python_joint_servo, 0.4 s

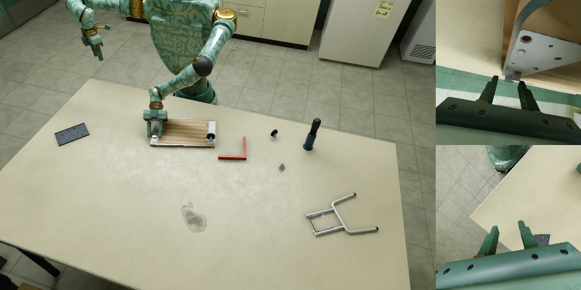R joints 121 74 -95 124 -119 122 -141, 400 -330 1013, -1 0 -100, 50 87 0, 42. L joints 92 1 -126 80 55 -96 -25, 625 53 796, 83 25 -49, -29 96 0, 43. Torso joints 259. Base. Camera 1450 644 1854, -62 -20 -76, -31 95 1
right.servo_j([2.116, 1.285, -1.665, 2.165, -2.083, 2.128, -2.456])
right.gripper.move(0.042)
left.servo_j([1.611, 0.025, -2.191, 1.403, 0.957, -1.672, -0.430])
left.gripper.move(0.043)
torso.move(0.259)
base.move(0.000, 0.000, 0.000)

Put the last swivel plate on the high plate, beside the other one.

left.servo_j([1.675, 0.056, -2.137, 1.545, 1.048, -1.806, -0.388])
base.move(0.000, 0.000, 0.001)
